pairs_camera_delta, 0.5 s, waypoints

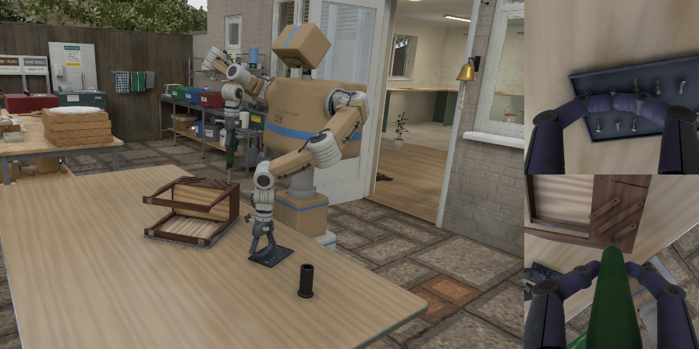R -127 -88 1584, -6 96 26, 17 -25 95, 22, tips 0 -19 145, 0 20 146. L -1 289 1364, -4 96 27, 67 -18 72, 0, tips 0 9 128, 0 -6 127. Base. Camera 654, 4 -96 -28

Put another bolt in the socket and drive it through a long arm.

R: position x=+0 y=+8 z=+4 rotation rx=+0.3 ry=+0.0 rz=-0.2 grip=-15 thumb thumb_x=+0 thumb_y=+27 thumb_z=-13 index index_x=+0 index_y=-41 index_z=-23 | L: position x=+0 y=-5 z=-1 rotation rx=+0.1 ry=+0.1 rz=-0.2 thumb thumb_x=+0 thumb_y=-3 thumb_z=-1 index index_x=+0 index_y=+3 index_z=+0 | base forward=+0 left=+0 turn_left=+0.0
